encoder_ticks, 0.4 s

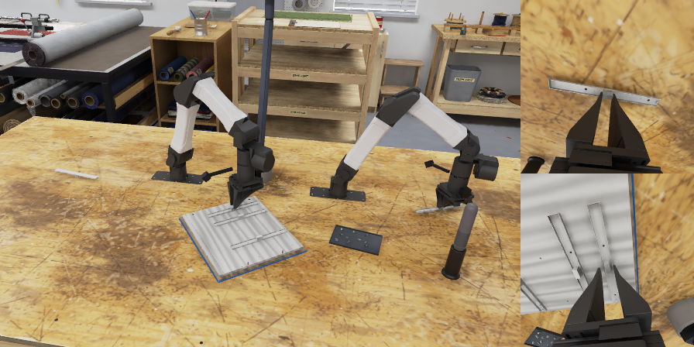R joints 61 17 104 59 91 -67, 253 -41 39, 1 0 -100, -79 -61 -1, 22. L joints -78 25 96 59 90 -55, 95 647 23, 0 0 -100, -40 92 0, 17. Camera 1373 222 798, -86 -14 -49, -17 99 2
2740,2237,3235,2716,3079,1285,22,1158,2336,3140,2718,3073,1426,17

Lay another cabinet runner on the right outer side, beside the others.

2693,2227,3195,2766,3079,1287,26,1191,2304,3111,2777,3073,1465,14
